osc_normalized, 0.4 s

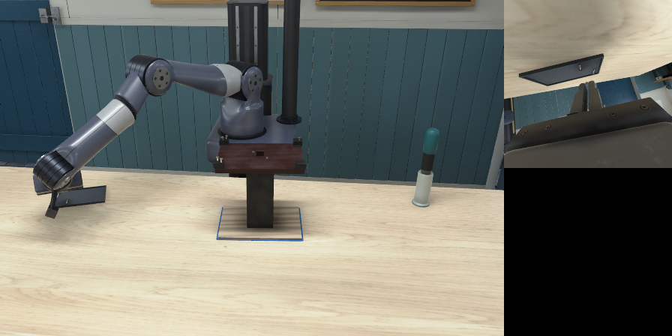R 443 -446 54, -71 -38 -59, 48 -88 0, 6. Base. Camera 1507 201 649, -90 -10 -43, -11 99 -1

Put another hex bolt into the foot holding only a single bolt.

[-0.035, 0.463, 0.241, 0.110, -0.247, -0.027, 1.00, 0.000, 0.000, 0.000]
